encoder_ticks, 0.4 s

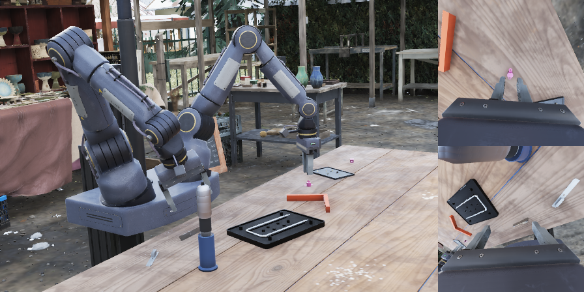R joints 33 13 25 118 -1 52 28, 361 -209 143, -2 42 -91, -60 -73 -33, 92. L joints 8 26 -35 106 -2 39 10, 364 444 59, 0 0 -100, -73 69 0, 25. Torso joints 455. Base. Camera 1277 -1310 583, -58 79 -21, 81 58 -6
2428,2199,2330,3390,2038,2637,2372,92,2139,2342,1652,3259,2027,2492,2156,25,455,0,0,2048

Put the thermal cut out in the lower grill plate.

2428,2199,2330,3390,2038,2637,2372,92,2141,2346,1653,3262,2029,2486,2156,25,455,0,0,2048
